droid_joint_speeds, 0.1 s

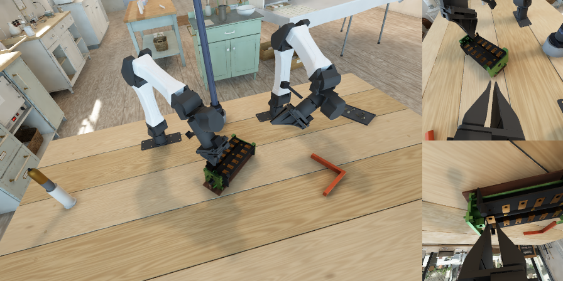R joints 35 2 109 40 88 -2, 350 -90 98, 37 31 -88, -62 78 1, 13. L joints -8 -6 125 68 38 56, 272 171 156, 4 -79 -62, -91 22 -34, 8. Camera 820 -148 682, -70 9 -70, 23 97 -11

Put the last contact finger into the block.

[0.00, 0.00, 0.15, -0.17, 0.00, 0.00, 0.84, 0.00, 0.00, 0.00, 0.00, 0.00, 0.00, 0.89]
